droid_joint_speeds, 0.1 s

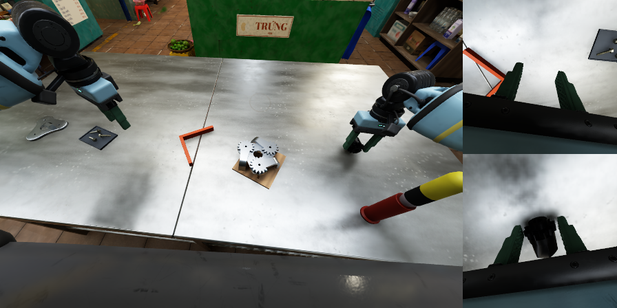R joints 105 52 -75 74 -96 96 -151, 566 -406 29, -14 2 -99, 14 99 0, 53. L joints 117 57 -74 99 89 -102 12, 529 334 152, 1 0 -100, 50 87 1, 50. Torso joints 333. Base. Camera 210 3 463, 57 3 -82, 5 -100 0

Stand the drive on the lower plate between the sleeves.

[-0.02, 0.00, 0.00, 0.00, 0.00, -0.02, 0.00, 0.53, 0.00, 0.00, 0.00, 0.00, 0.00, 0.00, 0.00, 0.54, 0.000, 0.000, 0.000, 0.00]
